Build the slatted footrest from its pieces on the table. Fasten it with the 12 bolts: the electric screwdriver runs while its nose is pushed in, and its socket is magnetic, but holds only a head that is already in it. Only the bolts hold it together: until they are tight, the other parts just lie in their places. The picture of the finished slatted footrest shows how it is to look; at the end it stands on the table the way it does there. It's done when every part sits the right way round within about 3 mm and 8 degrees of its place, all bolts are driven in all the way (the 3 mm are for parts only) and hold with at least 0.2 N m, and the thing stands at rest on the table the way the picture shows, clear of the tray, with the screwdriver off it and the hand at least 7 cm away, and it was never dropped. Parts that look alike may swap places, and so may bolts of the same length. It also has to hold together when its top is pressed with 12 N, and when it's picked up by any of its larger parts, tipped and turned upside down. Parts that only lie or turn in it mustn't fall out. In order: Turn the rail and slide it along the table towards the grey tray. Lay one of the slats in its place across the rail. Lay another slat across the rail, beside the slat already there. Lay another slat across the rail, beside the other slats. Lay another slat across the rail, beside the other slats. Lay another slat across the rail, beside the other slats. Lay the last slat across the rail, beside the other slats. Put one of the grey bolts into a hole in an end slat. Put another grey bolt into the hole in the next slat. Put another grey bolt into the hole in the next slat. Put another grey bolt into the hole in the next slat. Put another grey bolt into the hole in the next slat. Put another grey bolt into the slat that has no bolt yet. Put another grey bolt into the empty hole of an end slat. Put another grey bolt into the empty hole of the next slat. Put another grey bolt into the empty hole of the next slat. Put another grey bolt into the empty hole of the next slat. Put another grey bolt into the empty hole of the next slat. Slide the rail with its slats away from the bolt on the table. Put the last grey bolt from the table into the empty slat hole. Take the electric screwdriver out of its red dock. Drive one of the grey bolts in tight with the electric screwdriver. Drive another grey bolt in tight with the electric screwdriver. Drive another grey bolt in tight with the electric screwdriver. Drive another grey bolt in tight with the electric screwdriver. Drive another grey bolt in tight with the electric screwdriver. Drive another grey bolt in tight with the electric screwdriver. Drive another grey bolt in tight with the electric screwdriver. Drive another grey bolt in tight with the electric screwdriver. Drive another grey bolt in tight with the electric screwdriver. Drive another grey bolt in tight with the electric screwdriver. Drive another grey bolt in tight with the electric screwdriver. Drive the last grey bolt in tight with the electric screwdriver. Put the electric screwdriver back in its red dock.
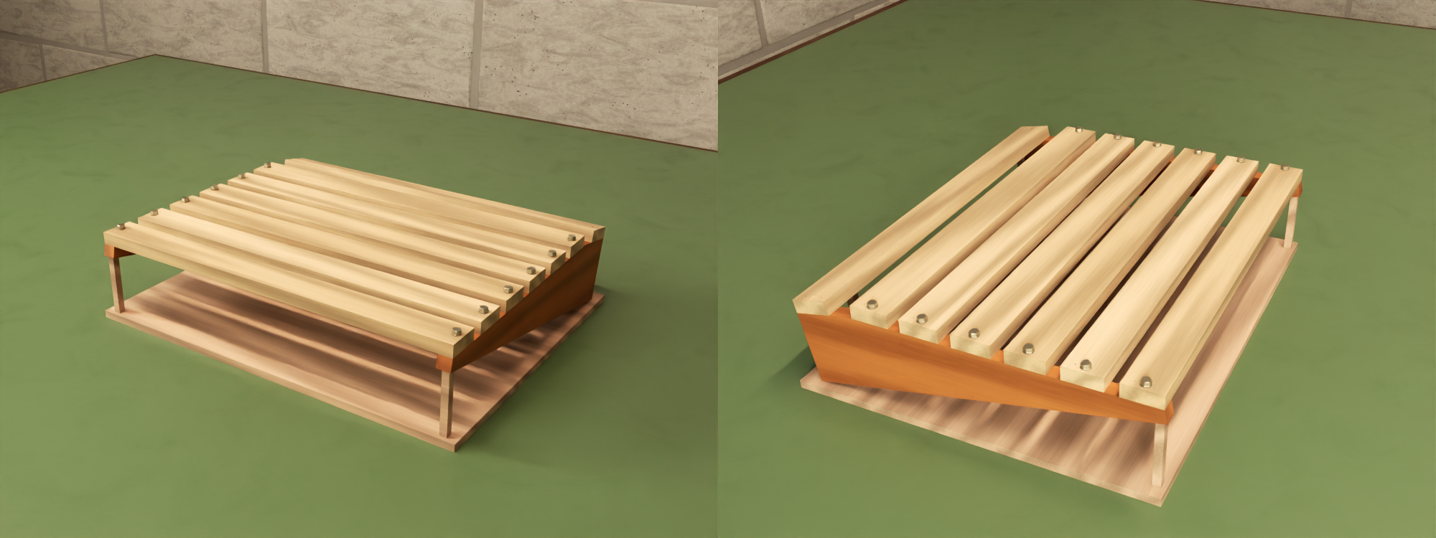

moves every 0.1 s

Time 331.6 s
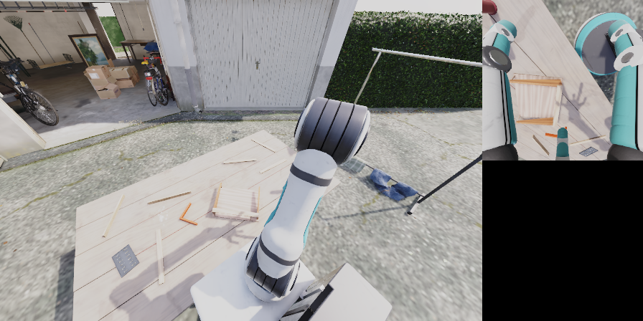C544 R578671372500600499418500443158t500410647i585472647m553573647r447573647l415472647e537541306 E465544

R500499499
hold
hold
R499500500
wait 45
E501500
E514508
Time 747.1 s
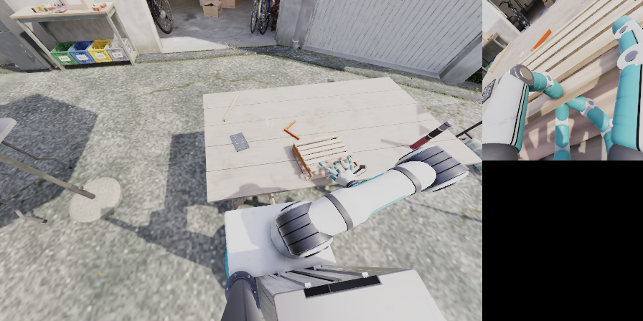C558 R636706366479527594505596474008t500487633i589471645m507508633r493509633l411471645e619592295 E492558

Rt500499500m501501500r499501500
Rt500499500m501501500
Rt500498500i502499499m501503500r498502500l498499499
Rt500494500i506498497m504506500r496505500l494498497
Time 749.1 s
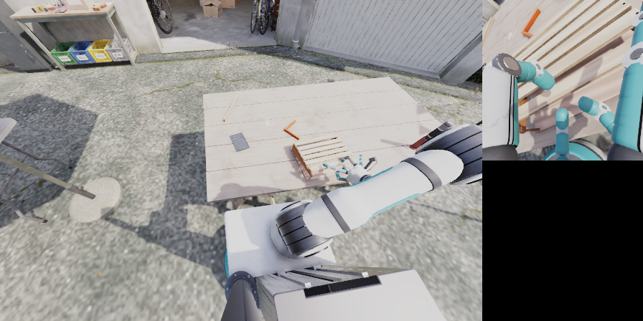C558 R638692358480556580513583445043t500470633i611464631m517524633r482524633l388464629e609569290 E492558

R502470511471499493500
R506477517472500493500
R512485521475500493500
R516491524476500494500
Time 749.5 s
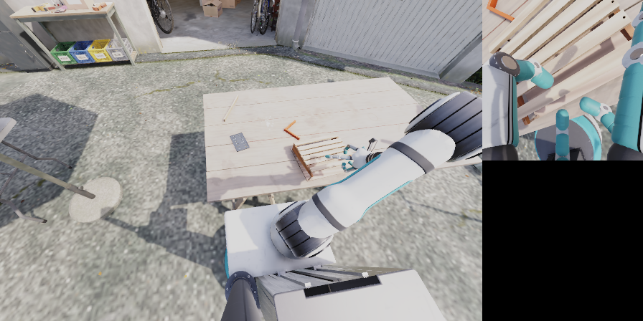C558 R642685364487584553520554418046t500469633i611464631m518525633r482525633l388464629e594555296 E492558

R519494527477500494500
R521497528478500494500
R522498529477500494500
R523498529476500494500
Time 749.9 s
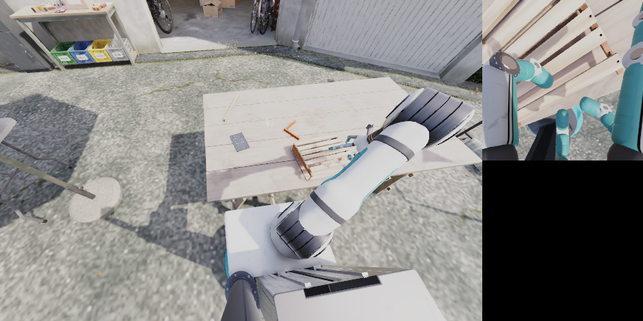C558 R652684375494597521523522405046t500469633i611464631m518525633r482525633l388464629e593560307 E492558

R521498526478501494500
R516499518483501495500
R509499510489501496500
R503499503
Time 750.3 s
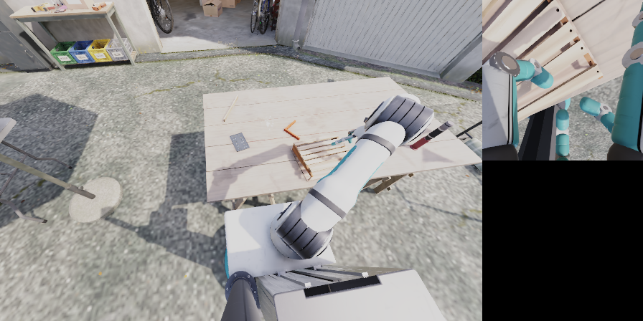C558 R658684381500600499523499403046t500469633i611464631m518525633r482525633l388464629e594573318 E492558

hold
hold
hold
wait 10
R499500498t500501500i502499498m499499500r501499500
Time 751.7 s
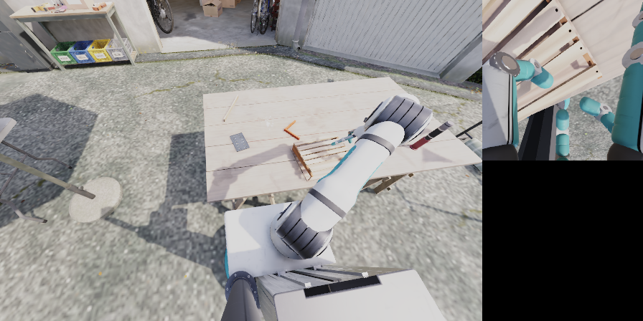C558 R658684382500600500523500403046t500469633i611464631m518525633r482525633l388464629e594573318 E492558

R501505496500499501500t500499500m499499499r501499499
R503512491499499502500t500502499i500500499m498497498r502497498l501500501
R506521484499500504500t500504498i497501503m497496498r503496498l503501503
R508527479499501505500t500505498i494502505m497496498r503496498l505501505
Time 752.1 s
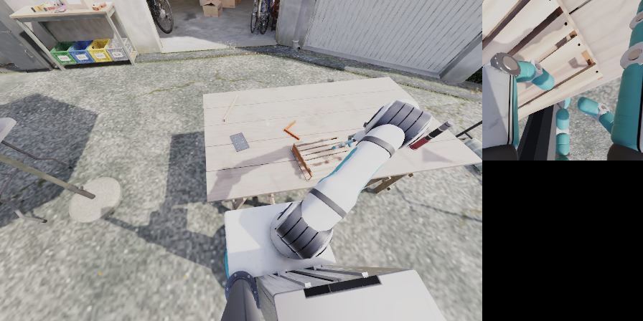C558 R660691377496600498523499403039t500472631i608465634m516522631r484522631l389464630e597576318 E492558

R508530478499500505500t500503498i494502505l506502505
R506529480499500504500t500498502i505498495m502502502r499502502l498499498
R503524487499500503500i507498494r498503502
R502518493m502503502
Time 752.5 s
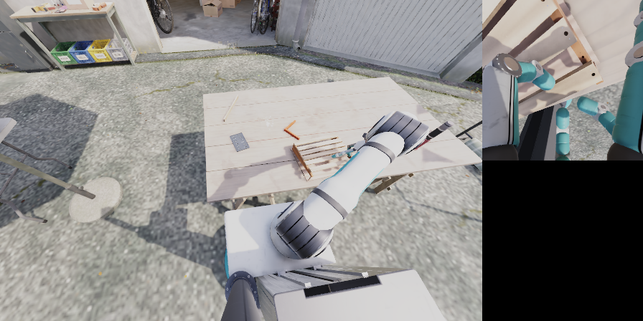C558 R662702371490599497523499403039t500472632i609464632m516522632r484522632l390464631e602584317 E492558

R500512497
R499507498i501500499
R499502499
hold
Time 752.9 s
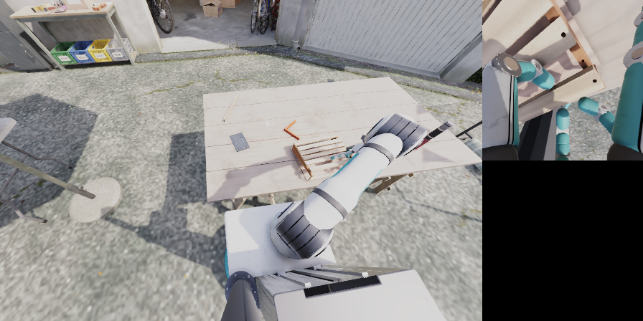C558 R662706370490599497523499403042t500471633i612464630m517523633r483523632l388464629e603586317 E492558

Ri502499498
hold
hold
Ri501500499
R500501499
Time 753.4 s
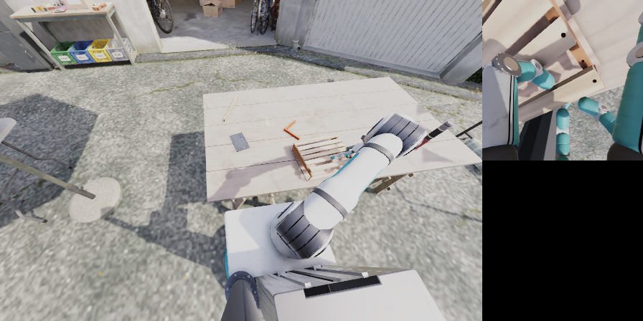C558 R662706370490599497523499403042t500471633i613463629m517523633r483523632l388464629e603586317 E492558

R500502499t500503500m499498500r501499500
R500502499t500506500m497495500r503496500
Rt500509500m495493500r505493500
Rt500511500m494491500r506491500
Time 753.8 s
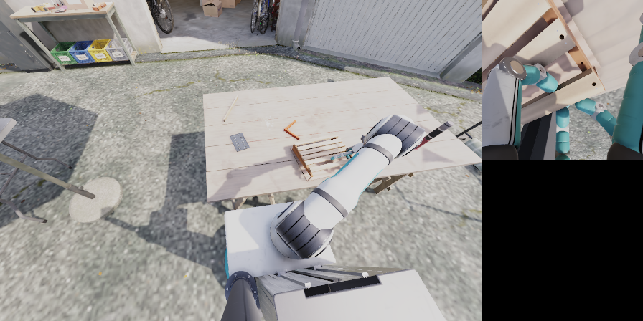C558 R662707370490599497523499403030t500478633i613464629m513518633r486519633l388464629e604587318 E492558

Rt500511500m493491500r507491500
Rt500500498i499500501m500499498r500500499
Rt500501495i496501504m499497495r500499496l503501503
Rt500504493i494502505m499496494r500497495l505502505
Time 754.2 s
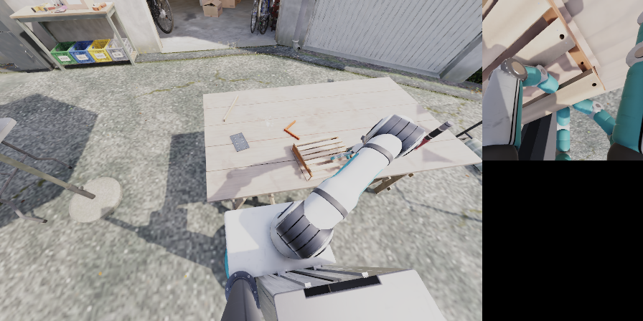C558 R662707370490599497523499403027t500478632i611464631m512517632r488518632l389464630e604587318 E492558

Ri493502506m499496497r500497497l506502505
Rt500506497i494502505m499496498r501496498l506502505
Rt500505498i494502505r501497499l506502505
Ri494502505l506502504
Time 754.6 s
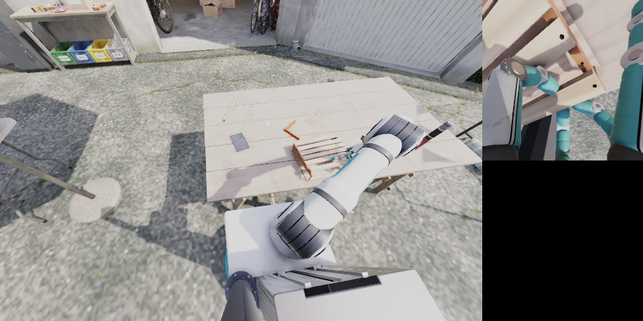C558 R662707370490599497523499403026t500479632i605466636m511517632r488517631l395466636e604587318 E492558

R499498499501500501500i494502504m499495498l506502504
R499498498504500502500i497501502l506502504
R500497498507500502500r500496498l507502504
R499497500508499502500i497501502m500495498l507502504
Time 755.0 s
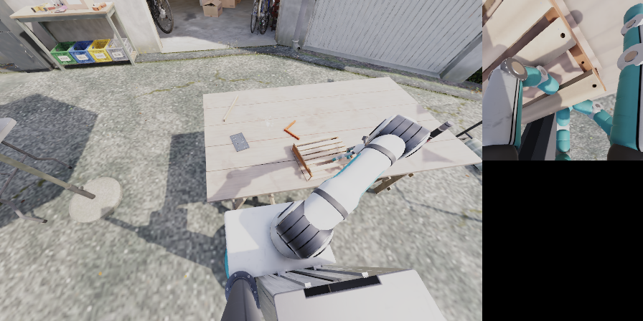C558 R662706370488599503523506403026t500479632i599468640m511517632r488517632l404469642e604586316 E492558

R499498503507498501500l506502504
R498498505505498501500l506502503
R497498507l504501502
R497499507l502501500
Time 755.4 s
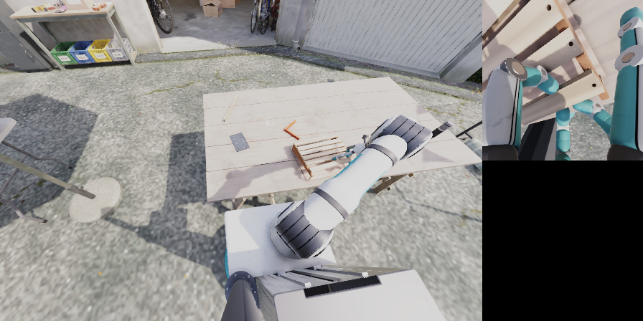C558 R662706373486599509525512404026t500479632i597469642m512516632r488517632l410471645e605585315 E492558

R498499506l501500500
R498499502499501499500
R497499499498501499500
R498499499498501499500
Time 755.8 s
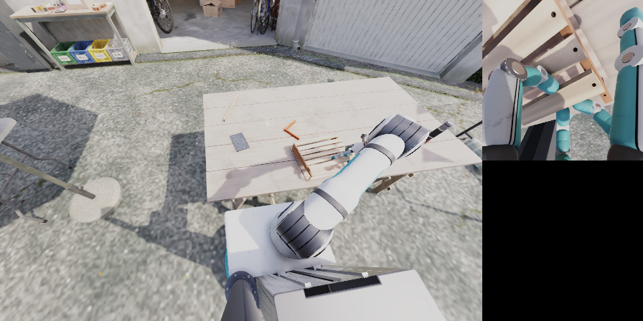C558 R661706374487599507524510404026t500479632i596469642m512516632r488517631l411471645e604586316 E492558

R501499500498500500500t500506496
R501499500
R499499499
Rr499496499
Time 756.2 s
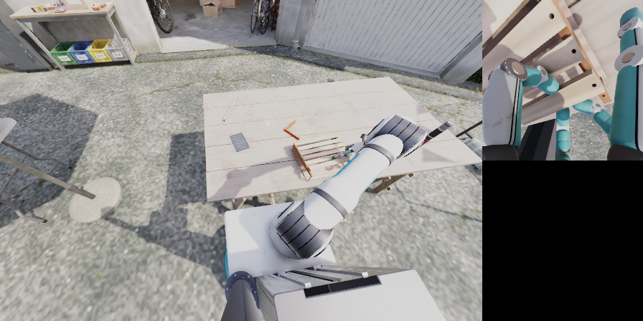C558 R661706374487599505524509403026t500479632i596469642m512517632r488517631l411471645e604587317 E492558

R498499499500500499500
hold
Rt500504498m497497498r503497498
hold
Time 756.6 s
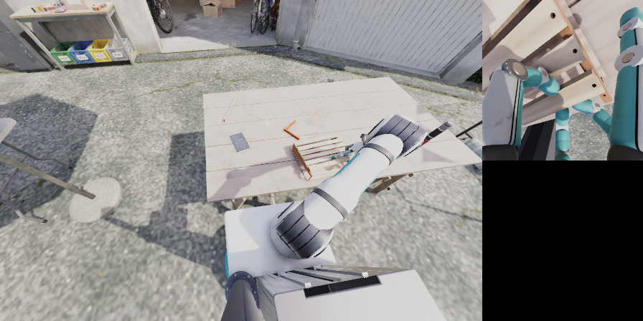C558 R661706374488599505525508403023t500480631i596469642m511516632r488516631l411471645e604587317 E492558

hold
Rt500504498
Rm498496498
Rm499496498
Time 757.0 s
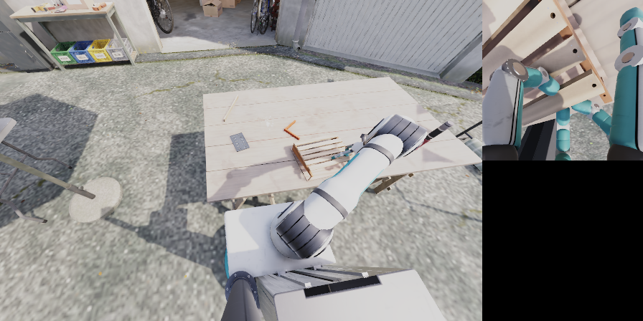C558 R661706374488599505525508403023t500480632i596469642m510515631r489516631l411471645e604587317 E492558

hold
Rt500505497
hold
hold
Rr501496498
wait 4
R500498499500501500500
hold
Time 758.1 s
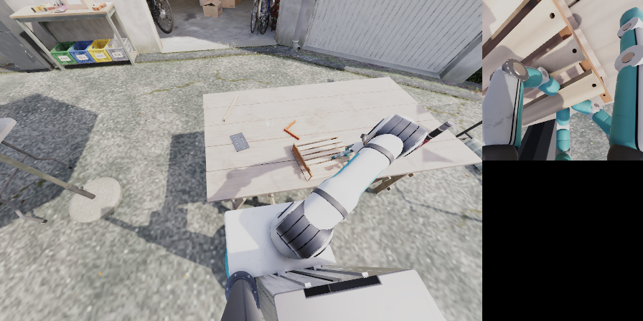C558 R661706374487599505524508403022t500480632i596469642m510515631r489516631l411471645e604587317 E492558

hold
R497499498500501500500r500496498
R499499499m500496498
R501498500
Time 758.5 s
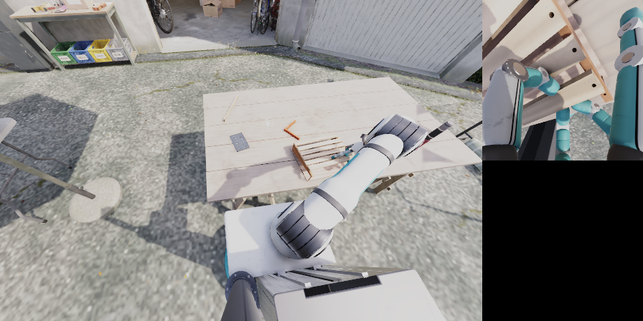C558 R661706374487599505523508403022t500480632i596469642m511515631r489516631l411471645e604587317 E492558

R500498499500501500500
R497499499
R498499499
R501499499
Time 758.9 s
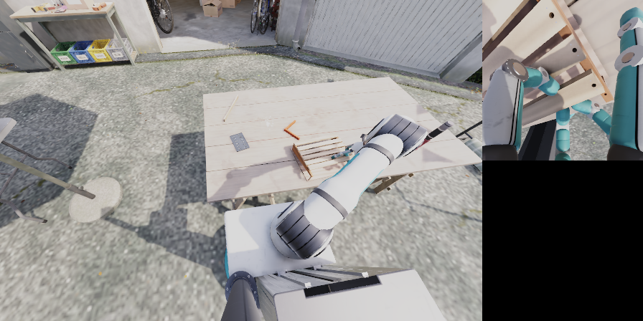C558 R661706374487599505522508403022t500480632i596469642m511515631r489516631l411471645e604587317 E492558

R500499499
R498499499
hold
R500499500
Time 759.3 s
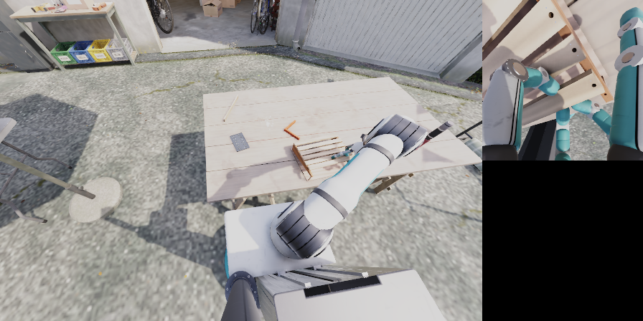C558 R661706374487599505522508403022t500480632i596469642m511515631r489516631l411471645e604587317 E492558

R500499499
R498499498500501499500r500496499
R499499499
R501499500
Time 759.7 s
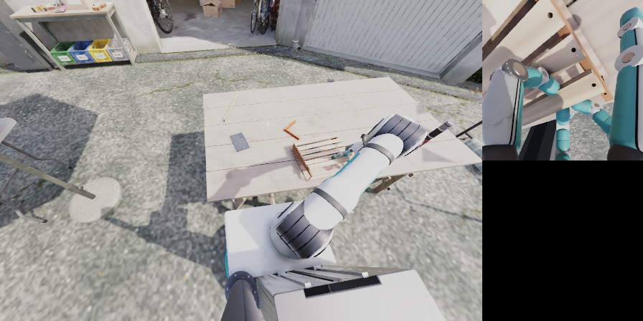C558 R661706374488599505521508403022t500480632i596469642m511515631r489516632l410471645e604586317 E492558

R500499499m500496498
R498498499r500496498
R499498499
R501499499
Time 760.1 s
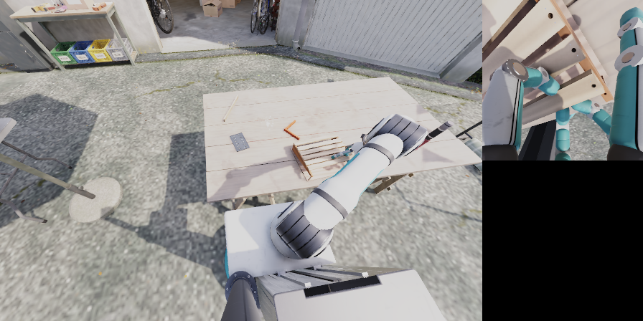C558 R661706374488599505521508403022t500480632i596469642m511515631r489516632l410471645e604586317 E492558

R500499499m500496499
R498499499501501500500
R499498499
R501499499
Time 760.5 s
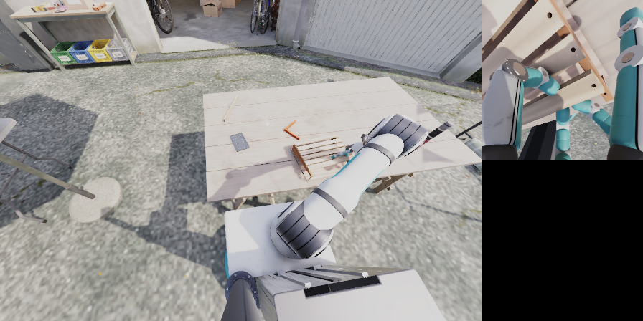C558 R661706374488599506521509403022t500480632i596469642m511515632r489516632l410471645e604586317 E492558

R500499499
R499498499
hold
hold
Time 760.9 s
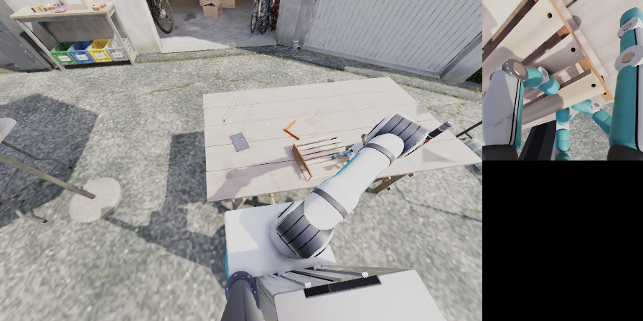C558 R661706374488599506521509403022t500480632i596469642m511515632r489515632l410471645e604586317 E492558

hold
Rr500495498
hold
hold
hold
hold
hold
hold
hold
Rm501496499
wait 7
R500499499499500500500
R500500499497499499500
R500502500496499499500r499495497
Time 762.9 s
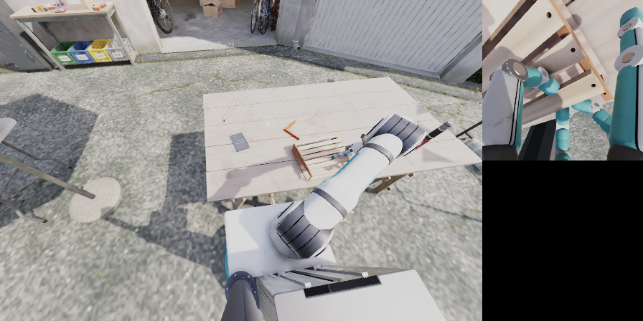C558 R661707374488599503521506402022t500480632i596469642m511515632r489515632l410470644e604587317 E492558

R500502500497499499500
R500503499498500499500t500503498m500498499r500497498
Rt500501500m500499500r501500500l501500501
Rt500499500m501500500r500501500
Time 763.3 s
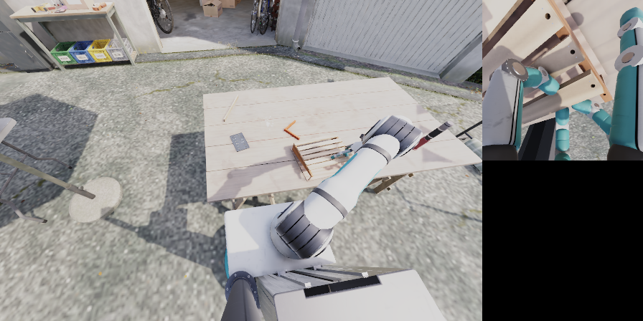C558 R661707375488599501521504402023t500480632i596469642m511515632r488516632l408470644e604589319 E492558

R499502499m501501500
Rt500499500r499501500l502501501
Rt500498500m502501500l502501501
Rt500495500m503503499r498503499
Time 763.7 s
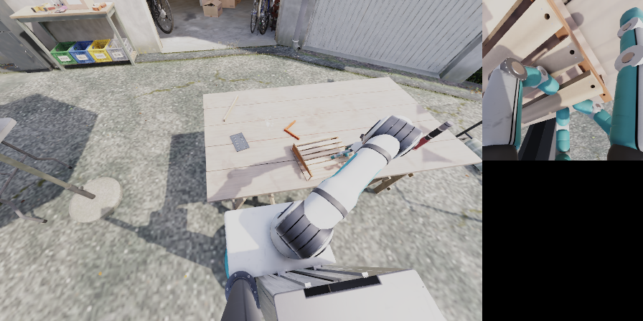C558 R661707375488599501521504402027t500479632i596469642m512517632r488517633l408469643e604589319 E492558

Rr497503499l503501501
Rt500495501m502502500r498502500
Rl504501502
R498500499500499499500l505501502
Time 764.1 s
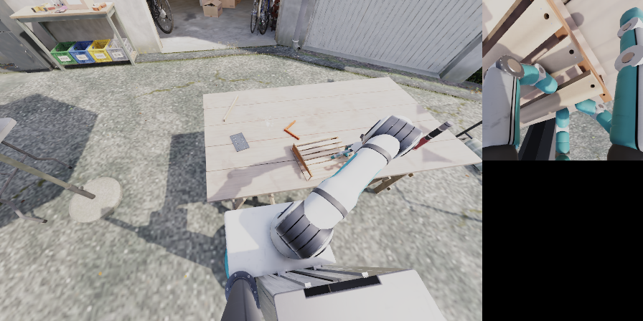C558 R661707374488599501521504402033t500476631i596469642m514519632r485520632l408469643e604589319 E492558

R498498499500498499500
R498498501t500497502l505502503
R498498503t500497502l505503503
R499499503t500500501
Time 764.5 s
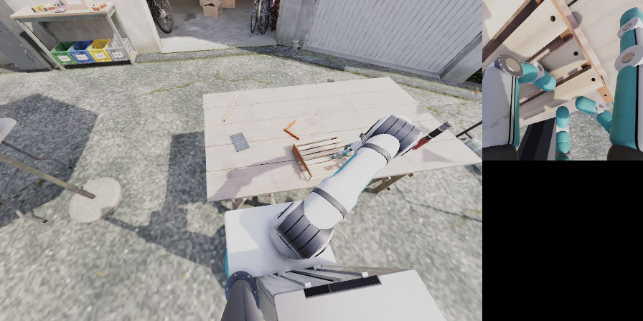C558 R661706375488599501523504403035t500473633i596469642m515520632r485520632l412471645e603589319 E492558

R499500501t500501500i503499498l498499499
R499500498t500502500i504499497
R500500494l495498498
R501500492l495498497
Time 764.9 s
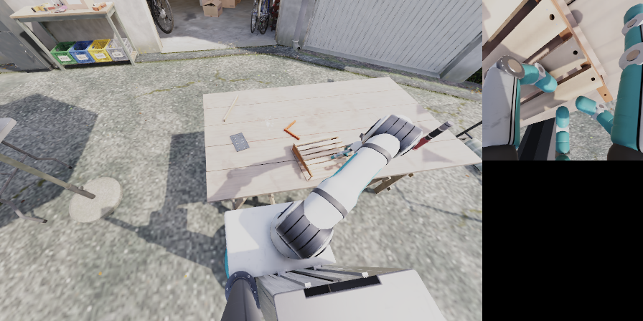C558 R661707374488599501523504403034t500475632i600468640m515520632r485520632l407469643e603588318 E492558

R501499494l495498497
Rt500498500i505498496m501502500r499502500l490497493
R499496500t500498500i509497493l487496492
R499494501t500497500i509497493m502503500r498503500l489497493
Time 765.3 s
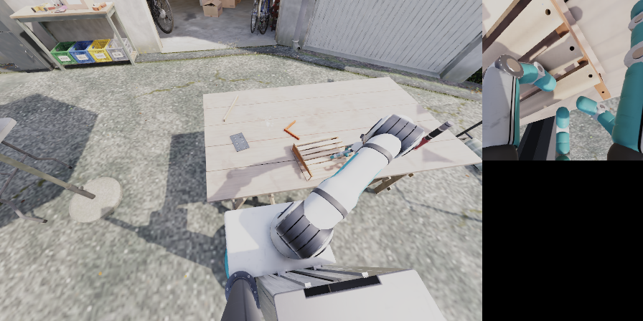C558 R661706374489599501523503403037t500473632i606466635m515521632r484521632l395465636e603588318 E492558

R499492501t500495500i508497494m503504500r497504500l491498493
R497488500500497499500i505498496l495499495
R493482500500493499500l496499496
R487475500500487498500i501500499l493498494
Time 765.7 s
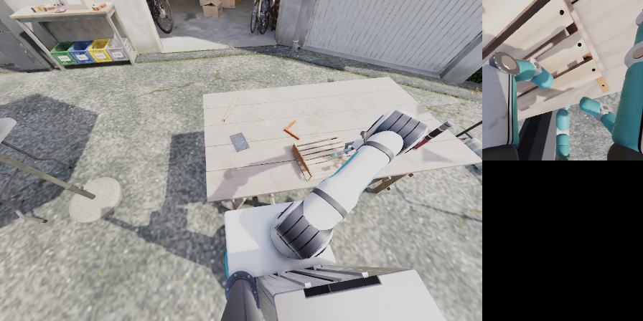C558 R660700374490599500530503405046t500469632i612464630m518524632r482525632l392465634e602584318 E492558

R480470500501478496500
R475467500501472495500
R474468499501470495500l497499497
R477473498501473495500
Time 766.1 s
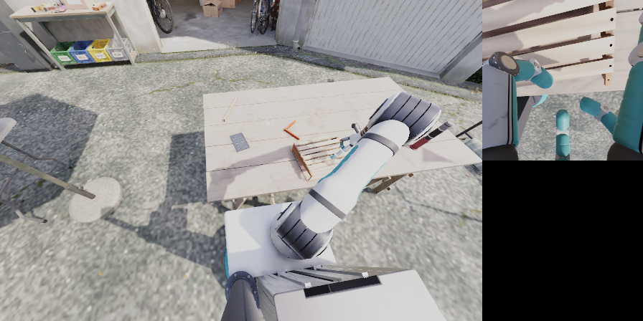C558 R650688374497600499565501424046t500469632i612464630m518525632r482525632l388464630e593569316 E492558

R483480498501480497500
R490488499500488498500
R496495499500495500500
R499498499
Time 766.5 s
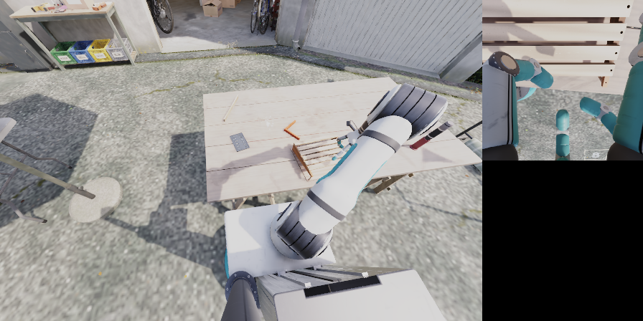C558 R647684374500600500576500435046t500469632i613464629m518525632r482525632l388464630e588563314 E492558

R500499498500500500500
hold
hold
hold
R499499499
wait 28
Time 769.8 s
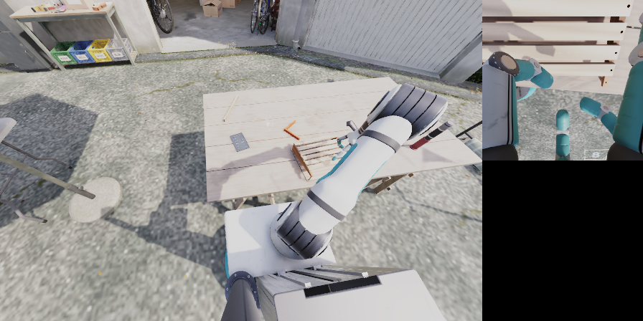C558 R647684374500600499576500435046t500469632i613464629m518525632r482525632l388464630e588563314 E492558

B500502500
B500506500
B500514500
B499522500
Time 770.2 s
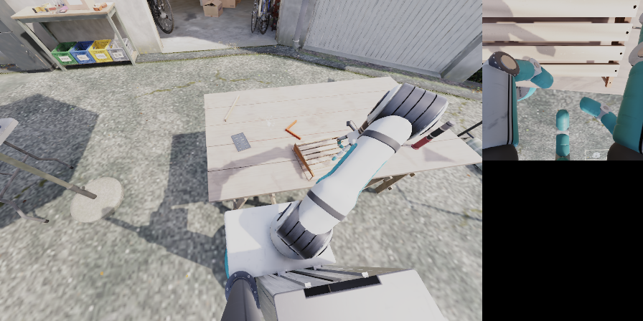C558 R646684374500600499576500435046t500469632i613464629m518525632r482525632l388464630e588563314 E492558

B499529500
B499536500
B500542500
B499548500
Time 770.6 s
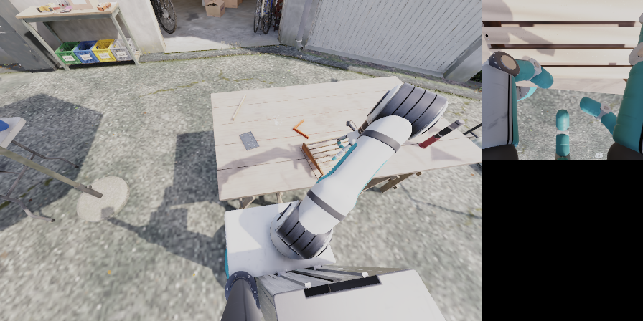C558 R646684374500600499576500435046t500469632i613464629m518525632r482525632l388464630e590562315 E492558

B499554500
B499559500
B499563500
B499566500
